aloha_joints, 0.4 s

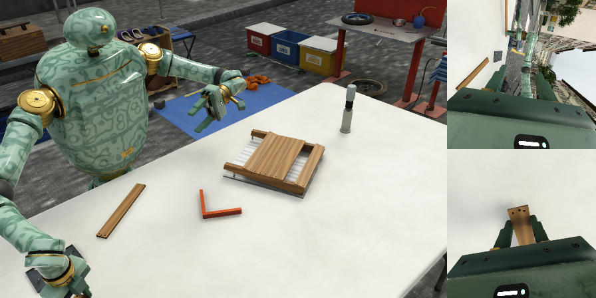R joints 67 57 -50 64 111 -109 21, 548 -497 59, 0 11 -99, -26 96 10, 38. L joints 71 41 -50 103 139 -62 56, 511 37 312, -1 -97 -23, -5 -23 97, 60. Torso joints 250. Base. Camera 1213 -689 893, -52 63 -57, 80 60 -6
[1.244, 0.714, -0.868, 1.800, 2.426, -1.083, 0.978, 0.54, 1.164, 0.995, -0.872, 1.110, 1.929, -1.908, 0.358, 0.34, 0.250, 0.000, 0.000, 0.000]

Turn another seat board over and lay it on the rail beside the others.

[1.115, 0.717, -0.793, 1.869, 2.532, -0.926, 1.013, 0.54, 1.154, 1.071, -0.852, 1.347, 2.250, -1.946, 0.634, 0.26, 0.250, 0.000, 0.000, 0.000]
